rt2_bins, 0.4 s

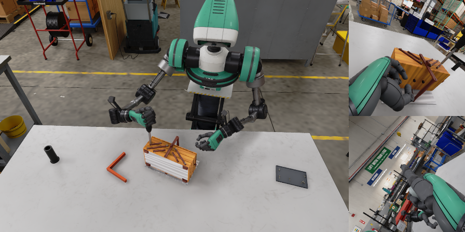R 546 -172 372, -60 77 22, 80 59 11, 0, tips 67 95 79, 21 33 70, 5 30 60, -11 28 57, -27 36 68. L 505 0 141, 0 -89 -46, -100 3 -5, 4, tips 18 -33 107, 18 -61 108, 6 -43 74, -10 -40 66, -21 -38 59. Base. Camera 1273 101 1053, -70 -19 -69, -26 97 -1

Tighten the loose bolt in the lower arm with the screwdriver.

0 128 128 128 128 128 128 255 128 128 128 128 128 128 128 128 128 128 128 128 128 128 128 128 128 128 128 128 128 245 128 128 128 128 128 128 128 128 128 128 128 128 128 128 128 128 128 128
